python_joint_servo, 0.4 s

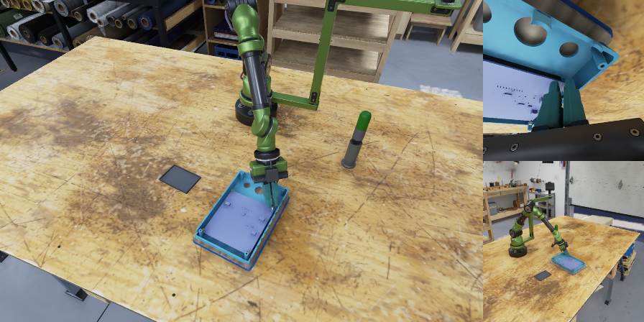R joints -2 31 24 115 -32 13 11, 433 195 807, 37 26 -89, -54 84 2, 8. Camera 924 304 1481, -65 -26 -72, -36 93 -2
arm.servo_j([-0.029, 0.536, 0.415, 2.012, -0.554, 0.220, 0.192])
arm.gripper.move(0.008)

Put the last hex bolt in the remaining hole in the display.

arm.gripper.move(0.012)
